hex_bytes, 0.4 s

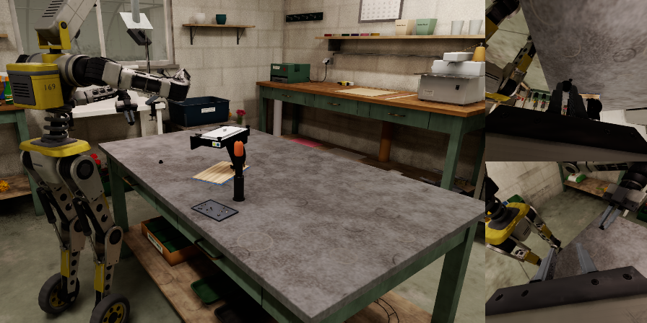R -457 282 1747, -81 58 0, 0 -1 100, 38. L -604 411 1894, 36 73 -58, 85 -1 52, 14. Base. Camera 1336, 0 32 95, 100 0 0

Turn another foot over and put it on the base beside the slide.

9269609634D6C5C976A6B4DB7B36EE582375648EF4800800800
